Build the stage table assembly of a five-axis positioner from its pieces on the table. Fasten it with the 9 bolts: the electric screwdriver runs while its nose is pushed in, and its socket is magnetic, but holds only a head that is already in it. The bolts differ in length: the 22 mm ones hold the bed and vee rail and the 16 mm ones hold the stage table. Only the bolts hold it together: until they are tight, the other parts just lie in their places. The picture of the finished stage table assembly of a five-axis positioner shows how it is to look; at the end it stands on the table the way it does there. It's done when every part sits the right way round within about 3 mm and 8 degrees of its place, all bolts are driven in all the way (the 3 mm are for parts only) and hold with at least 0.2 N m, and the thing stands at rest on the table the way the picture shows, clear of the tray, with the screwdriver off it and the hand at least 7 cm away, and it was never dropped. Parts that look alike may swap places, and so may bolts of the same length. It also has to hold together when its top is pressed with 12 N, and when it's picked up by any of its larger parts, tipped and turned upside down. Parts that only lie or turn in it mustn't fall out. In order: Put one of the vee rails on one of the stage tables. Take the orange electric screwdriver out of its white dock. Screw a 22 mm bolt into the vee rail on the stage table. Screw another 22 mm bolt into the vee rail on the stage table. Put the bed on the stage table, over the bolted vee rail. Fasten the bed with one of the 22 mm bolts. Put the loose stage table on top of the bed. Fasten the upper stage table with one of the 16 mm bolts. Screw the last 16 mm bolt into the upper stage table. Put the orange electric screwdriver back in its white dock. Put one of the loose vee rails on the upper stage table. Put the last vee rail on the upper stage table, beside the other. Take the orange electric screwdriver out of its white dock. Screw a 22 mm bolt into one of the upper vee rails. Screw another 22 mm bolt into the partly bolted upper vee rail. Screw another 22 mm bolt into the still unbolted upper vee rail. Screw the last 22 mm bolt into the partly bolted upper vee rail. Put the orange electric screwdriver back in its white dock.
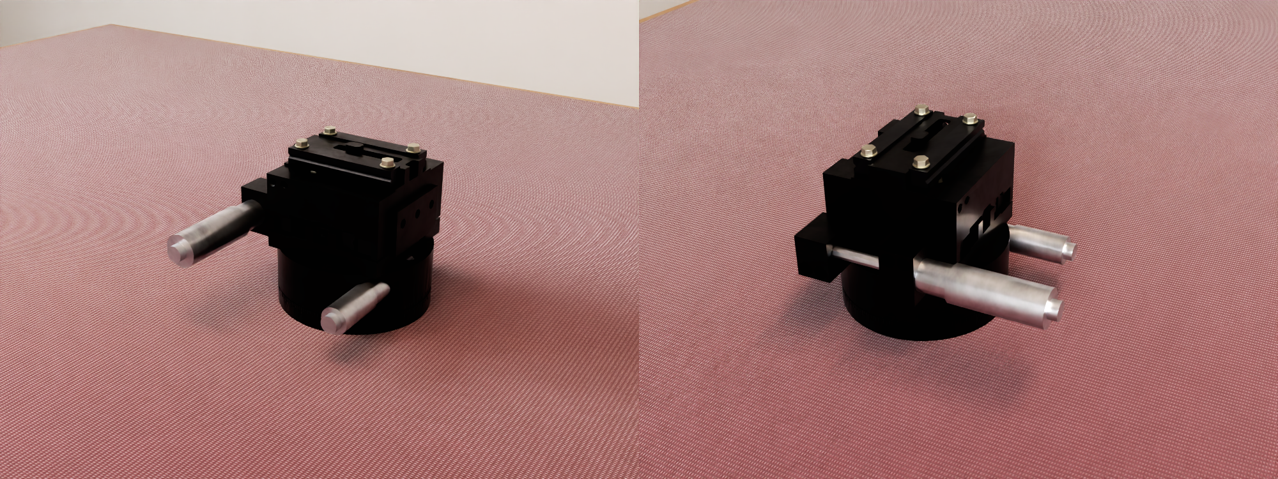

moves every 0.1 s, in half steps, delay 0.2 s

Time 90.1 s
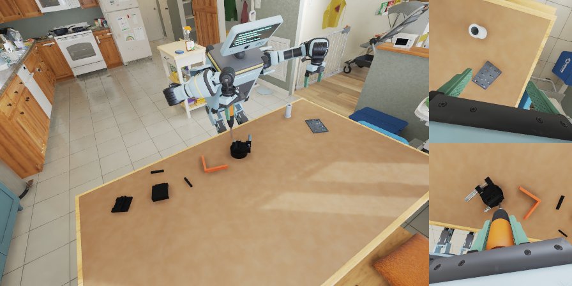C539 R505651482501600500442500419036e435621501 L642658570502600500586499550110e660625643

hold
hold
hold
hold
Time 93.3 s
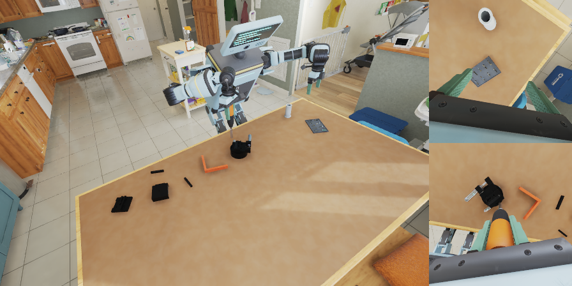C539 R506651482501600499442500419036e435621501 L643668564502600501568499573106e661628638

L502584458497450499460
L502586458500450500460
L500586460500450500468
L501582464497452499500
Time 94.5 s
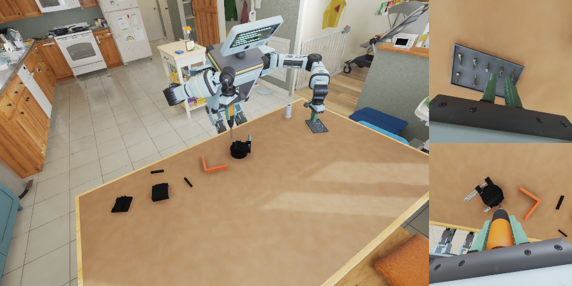C539 R506651482501600499442500419036e435621501 L644711544501600501485499599017e659642619

hold
hold
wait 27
R511496502502500492500 L500508500500502500493
R529492508506500480500 L497520499500506500500
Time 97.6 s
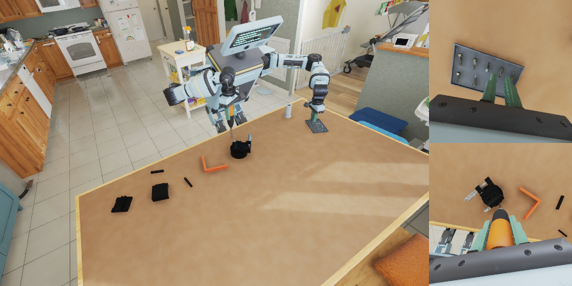C539 R506651482501600499442500419036e435621501 L644711544501600501485499599017e659642619

R547490515509500466500 L498528501500506500500
R563488517511500455500 L499526503
R562490515511500457500 L499516503
R548500512509500466500 L500506500
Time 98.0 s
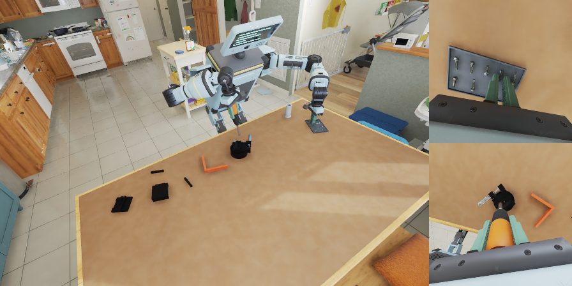C539 R514650484520598504443515419036e434623501 L644715544501600501489499599009e658643618

R531506508506500477500 L500502500500500500491
R512502504502500489500
hold
R500498500
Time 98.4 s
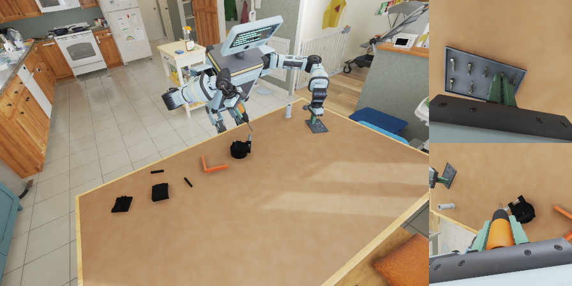C539 R523650486541591510449532420036e432627502 L644716544501600501489499599003e658644618

hold
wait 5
L494490499
L486472493500500504500
L461458480498498511500
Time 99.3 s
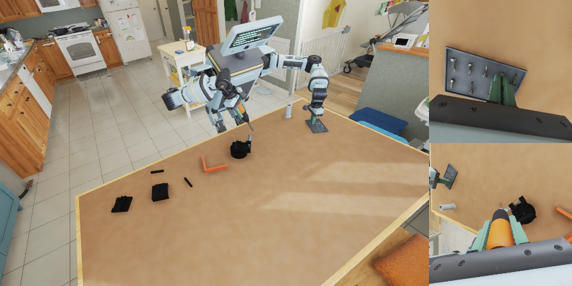C539 R523650486542590510449532420036e431627502 L644716544501600501489499599003e658644618

L431458466495498518500e493488474
L410462453494498523500
L405466449495496525500
L404470450495496525500e485504455
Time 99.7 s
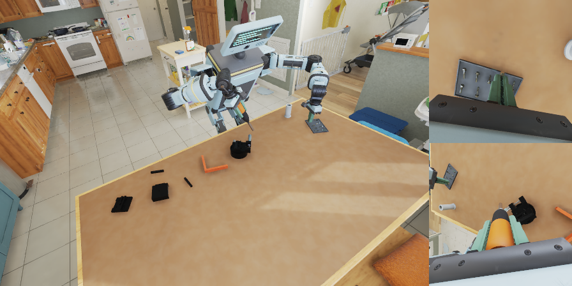C539 R523650486542590510449532420036e431627502 L635709540493600499488500599003e658642615

Re498498501 L404470450493496526500
L400470452493496526500
L398472449495496525500
L395480448496496527500
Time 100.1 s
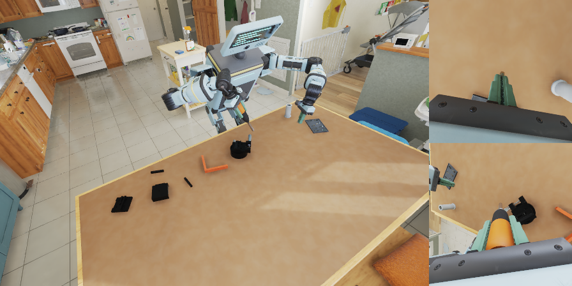C539 R523651486542590510449532420036e431627502 L614702529474597495485501599003e654643605

L396480446495496525500
L397478447495496525500e466514451
L399474451493496526500
L400476452493498526500
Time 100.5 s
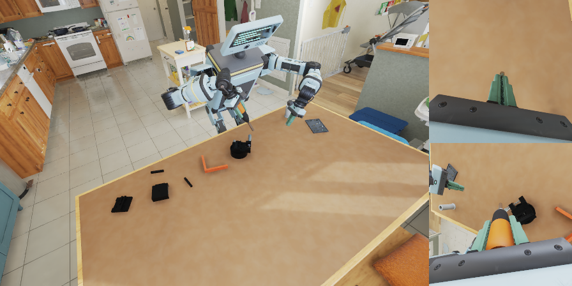C539 R523650486542590510449532420036e431627502 L591697517457590490481502598003e647646594

L400478452496498527500
L399478451496496527500e454520454
L399478453494496528500
L400482455494496528500
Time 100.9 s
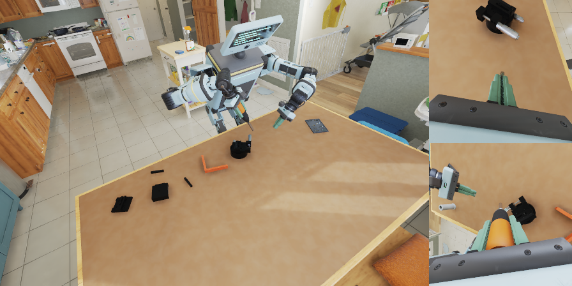C539 R523650486542590510449532420036e431627502 L569691506440579486479501598003e638651583

L404488455495496529500
L417492460496498527500e447530470
L436496470495498522500
L460500483496498517500
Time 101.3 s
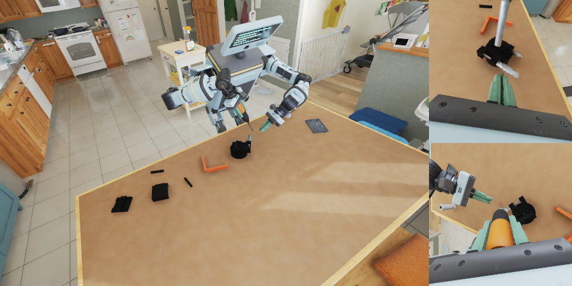C539 R523650486542590510449532420036e431627502 L547687496425564482476500597003e626657574

L484500494
hold
hold
hold
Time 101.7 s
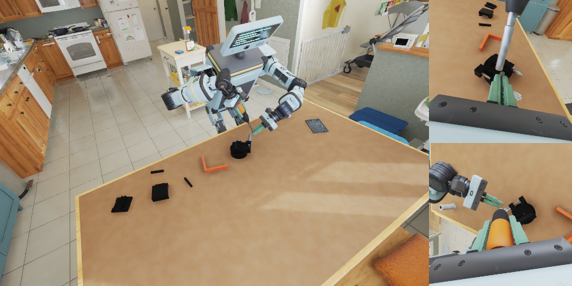C539 R523650486542590510449532420036e431627502 L537687492418554480476499597003e619662571

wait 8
R496504505
R489512512
R489516512
R497512507
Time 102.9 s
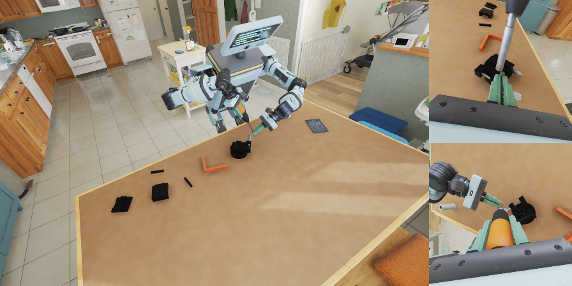C539 R523651487542590510449532420036e431627502 L537687492418554480476499597003e619662571

R502506503503504501500
R503500501506510501500 L500498500
R501500502506514501500
R501500502507516500500
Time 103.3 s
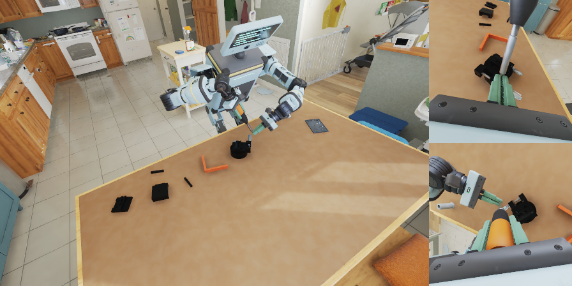C539 R522654488542590510448533421036e429629503 L537687492418554480476499597003e619662571

R500500500510520501500
R502500499514526503500e498492501
R503500501515532505500
R502500503515534505500
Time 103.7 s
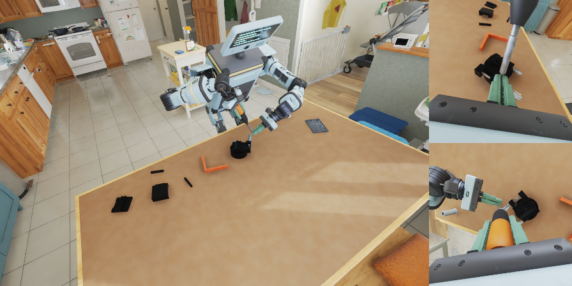C539 R522654488542590510438536431036e429628503 L537687492418554480476499597003e619662571

R501504502514532503500 L498500501
R501500502516532502500
R501500502516532502500
R501500502514532503500
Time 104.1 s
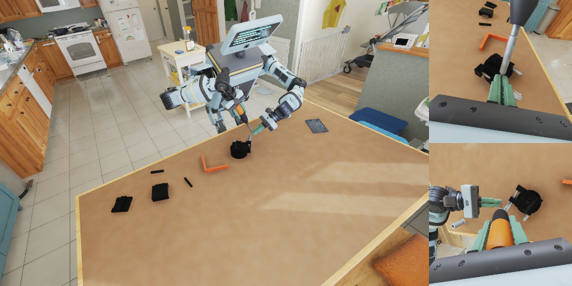C539 R522654488541591509422540452036e429627503 L537687492418554480476499597003e619661571

R501500502517532504500
R501500502517532504500
R501500502516532502500
R501500502514532503500
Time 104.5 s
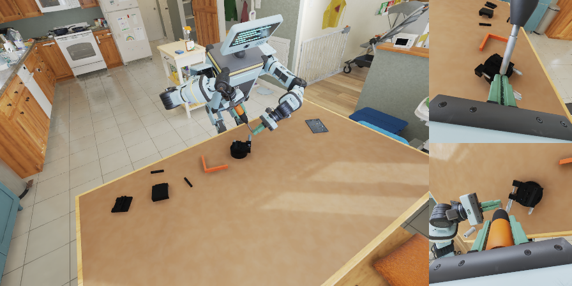C539 R522653488541591509412542478036e429627503 L537687492418554480476499597003e619661571

R499498503515532505500e497492502
R500500500517532504500 Le503504498
R500500500516532502500e497496502
R501500502514528503500 Le503504501
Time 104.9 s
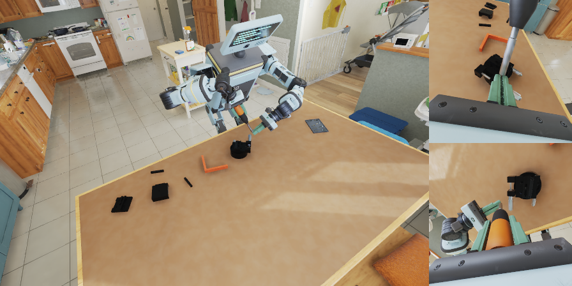C539 R522654488541591509409540506036e429626504 L537687492418554480476499597003e619661571

R501492502508520502500e499490503
hold
hold
hold
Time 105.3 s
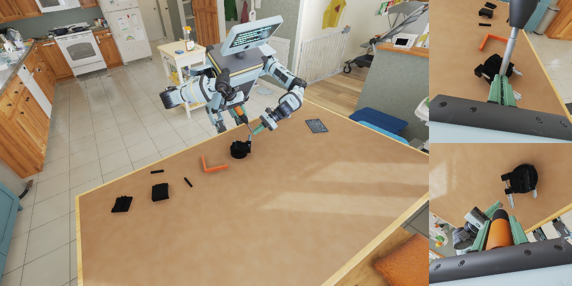C539 R522654488540591509411536529036e429626504 L537688492418554480476499597002e619662571

hold
hold
hold
hold
hold
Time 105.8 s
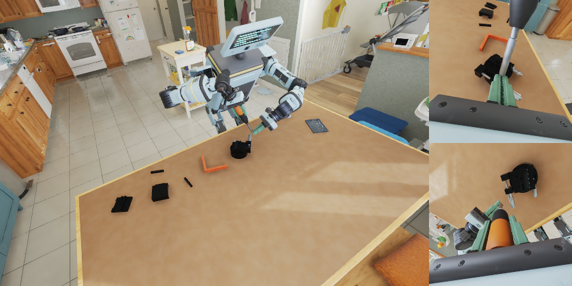C539 R522654488541591509412537529036e428625504 L537687492418554480476499597003e620662571

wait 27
L500502500500498500514
L500502500500498500512
hold
hold
L504498502
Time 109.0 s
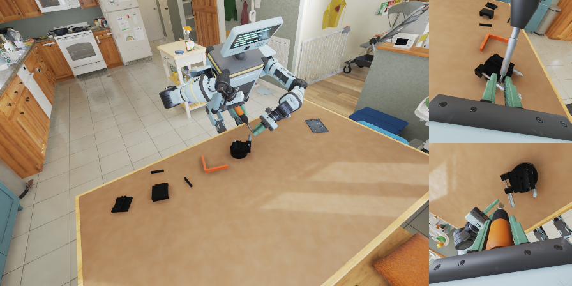C539 R522654488541591509412537529036e428625504 L537687492418554480475499597015e620662571

L523488506499502498500
R497498502499500503500 L546482513500502496500
R488500510496500517500 L572490520501502487500
R479502519492500531500 L589500528503502479500
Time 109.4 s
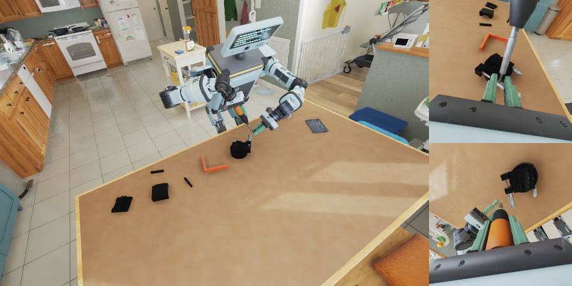C539 R522654488541591509412537529036e428625504 L539686492418554480476499597015e621662571

R470512524488500544500 L600508533504502476500e553468535
R466524524488500548500 L602516537504504476500
R473532517491500537500 L602518537503504475500
R485532510494500523500 L600520538503504475500
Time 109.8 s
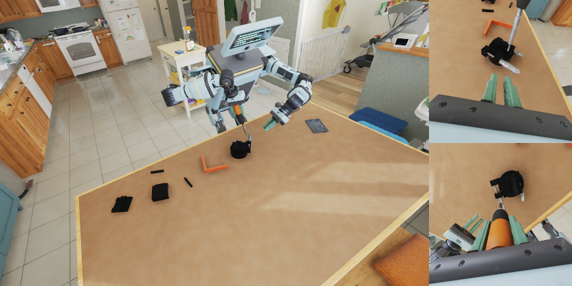C539 R517656492520598504406518527036e433622502 L558686498426565482476501597015e632656578

R492518505498500511500 L598518537503504475500e538472537
L595520536504506473505
R500498500 L599522536504506473500
L601528535505504475500
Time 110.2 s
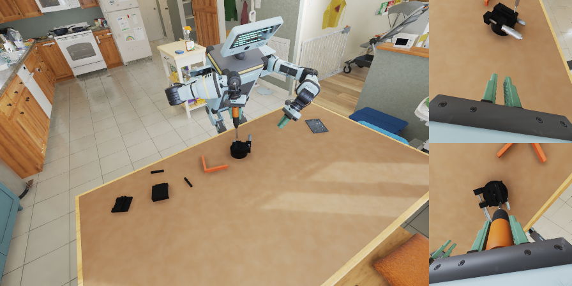C539 R513662494500600499404500527036e437620500 L580690506440578485480503598015e642651587

L599526536505504475497
L599528536504506473500e523480533
L599528536505506471500
L599528536506506472500
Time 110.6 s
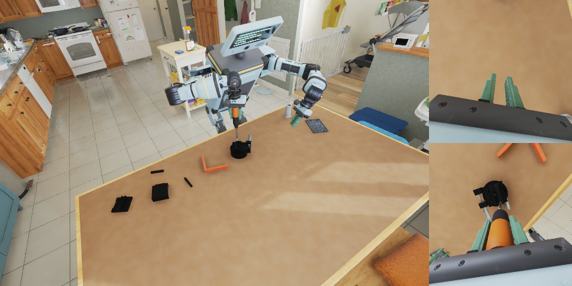C539 R513662494500600499404501527036e437620500 L602695514455589489484504599017e648648595

L599528536506506472500
L598532534505506471500
L594534532507506470500e510490520
L585534529508506471500
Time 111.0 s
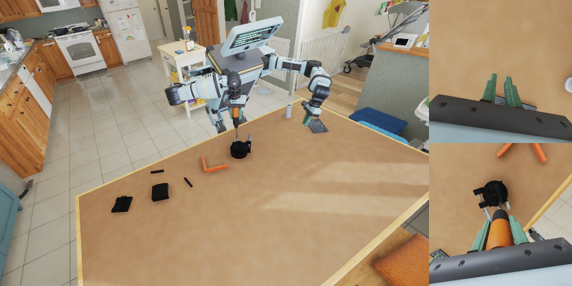C539 R513662494500600499404501527036e437620500 L624702522475597495489503599017e652645602

L566530522507504474500
L543528515505504478500
L520516506
L507504503
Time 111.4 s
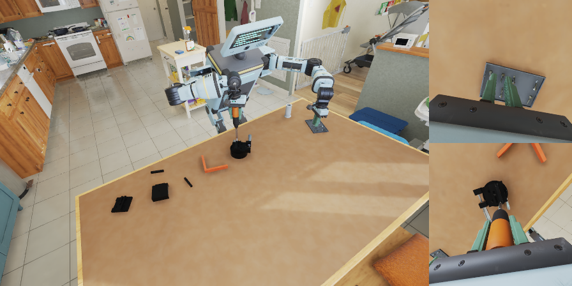C539 R513662494500600499404501527036e437621500 L642709528496600500494500600017e654644605

hold
hold
hold
hold
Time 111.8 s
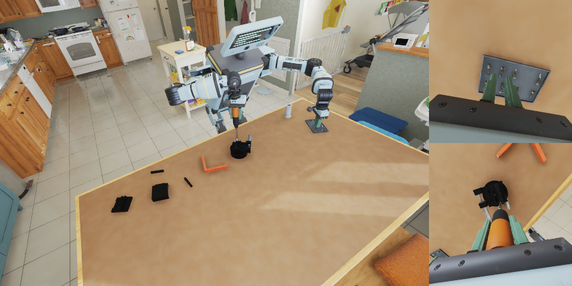C539 R513662494500600499404501527036e437621500 L645711529501600501495499600017e654645605

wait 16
R498498501
R497500499
R497500499
R498502501
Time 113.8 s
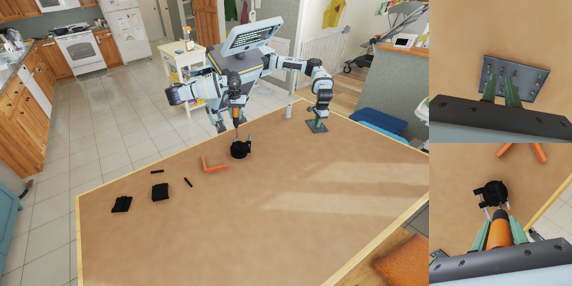C539 R513662494500600499404501527036e437621501 L645711529501600501495499600017e654645605

R501504502
R500504500
R500506500501500502500
R499508498 L499500498502500499500
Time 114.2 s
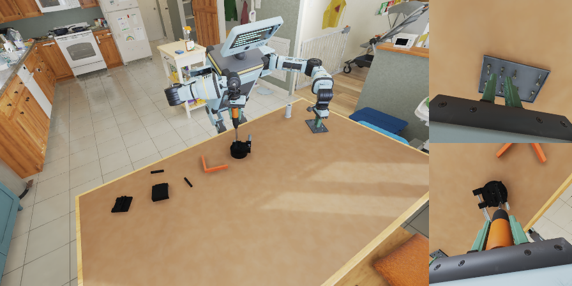C539 R513663494500600499404501527036e437621501 L645711529501600501495499600017e654645605

R497508499
hold
hold
hold
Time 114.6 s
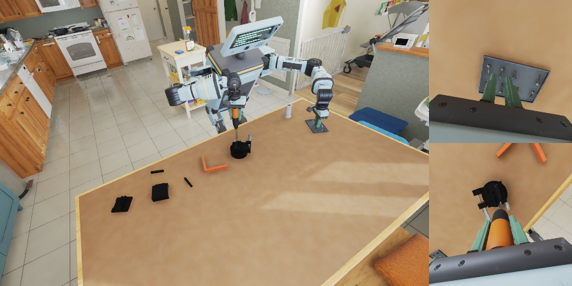C539 R513663494500600499404500527036e437621501 L645711529501600501495499600017e654645605

hold
hold
hold
hold
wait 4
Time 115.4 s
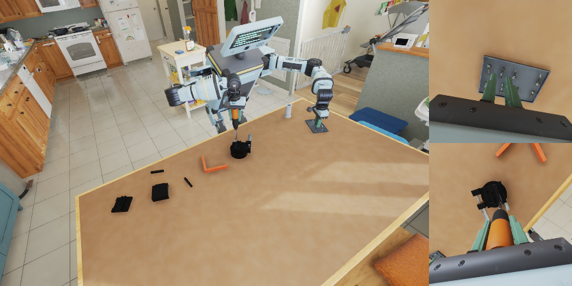C539 R513664494500600499404500527036e437622500 L645711529501600502495499600017e654645605

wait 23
L501500502500500500493
R501502502 L499510503
R503508501 L498522504500498500500
R502512499 L497528502500496500500
R500512500 L498524501
R498510501 L501514502
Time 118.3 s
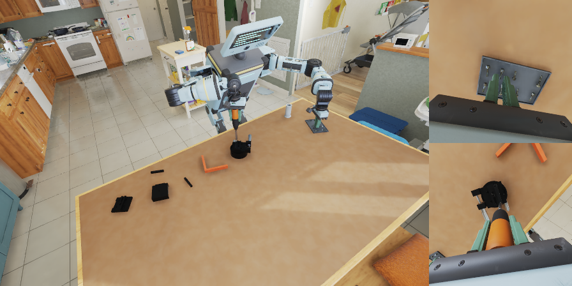C539 R513665494500600499404500527036e437622500 L645713529501600502494498600010e654646605

R498512501
R499512498 L500502500
hold
hold
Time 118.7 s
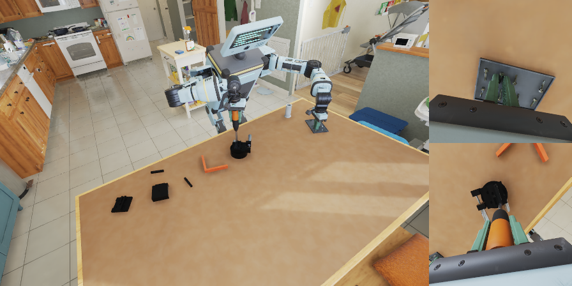C539 R513667494500600499404500527036e437623500 L644716529501600501493499600010e653647605

L500502500500500500490
hold
R500508500
hold
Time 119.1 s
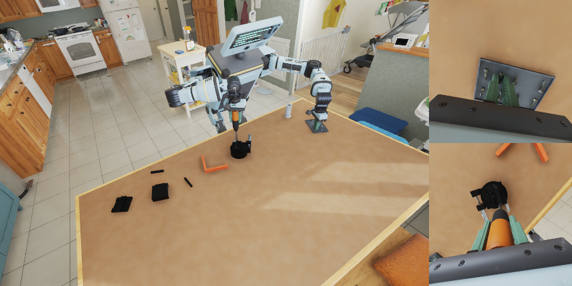C539 R513667494500600499404500527036e437623500 L644716529501600501493499600006e653647605

hold
hold
R500508500
hold
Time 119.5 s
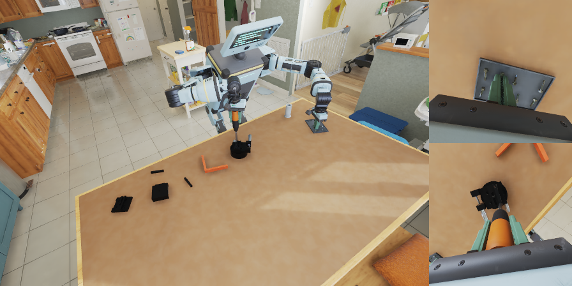C539 R513668494500600499404500527036e437623500 L644716529501600501493499600003e653647605

hold
hold
hold
L493490497499500503500
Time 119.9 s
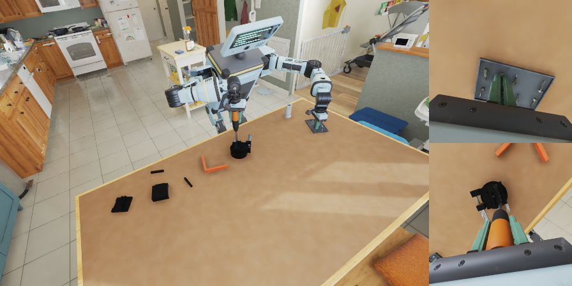C539 R513668494500600499404500527036e437623500 L644716529501600501493499600003e653647605

L484470494499500506500e502482499
L461458484497498509500
R498508501 L429458474495496518500
L406464465495496525500
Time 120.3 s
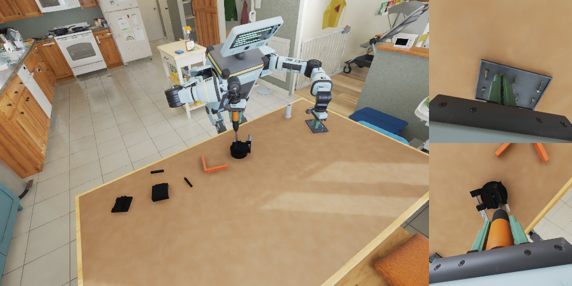C539 R513668494499600499404500527036e437623500 L643713529499600501493499600003e654646605

L400470462496496527500
L398472463496496527500e484502468
Re498498501 L401472464495494525500
L399470465495494525500
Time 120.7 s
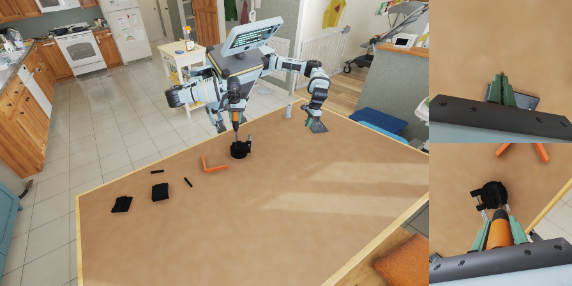C539 R513668494500600499404500527036e436623500 L624705522483598497490502599003e651646600

L399468465495496525500
R500508500 L399472465496496527500
R500508500 L397474466496496527500e474512467
R500508500 L398476463495496525500
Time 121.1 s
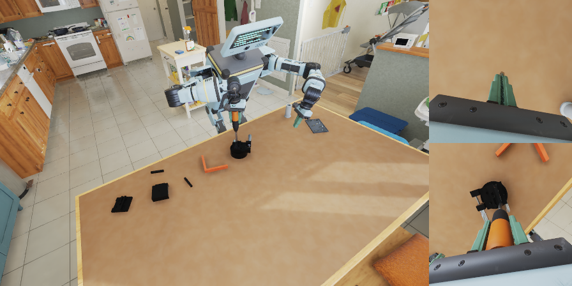C539 R513668494500600499404500527036e436623500 L602698515465593492486503599003e647647592

L399476461494496528500
R500508500 L401478461494494528500
L400474460496494527500e462516463
L397478462497496528500
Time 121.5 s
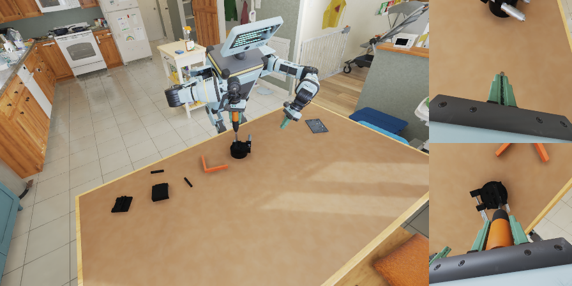C539 R513668494500600499404500527036e437623500 L579693507447584488482503598003e640651584

L396482465497496528500
L398486468495496529500
L403486467495496529500e451530472
R500508500 L421492473496496527500
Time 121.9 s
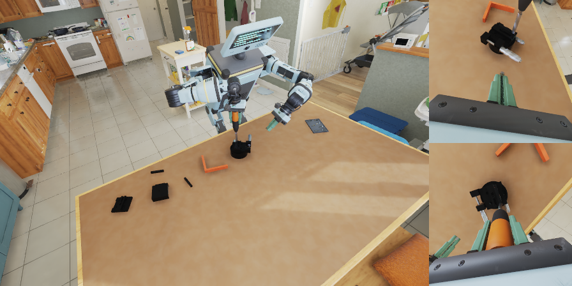C539 R513669494500600499404500527036e437623500 L557688498431571484478501598003e630656576

L445500481497496521500
L469504489499498513500
R500508500
hold
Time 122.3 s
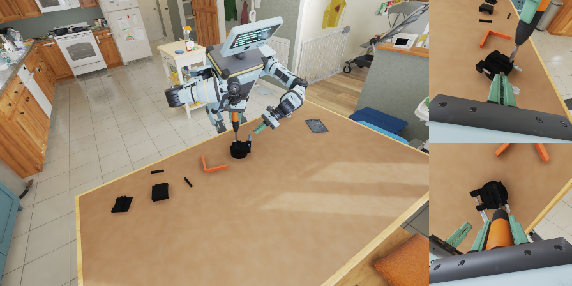C539 R513669494500600499404500527036e437623500 L539686493419556480475499597003e621662571

hold
hold
hold
hold
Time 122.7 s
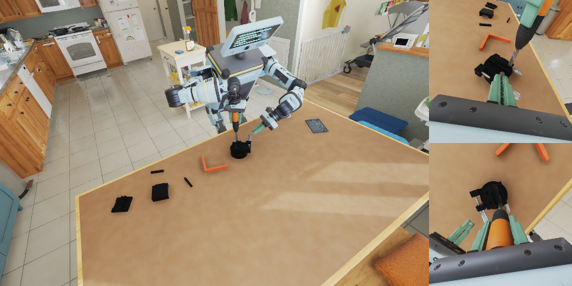C539 R513669494499600499404500527036e437623500 L538687492418554480475499597003e620663571

R498508501
hold
hold
R501508502
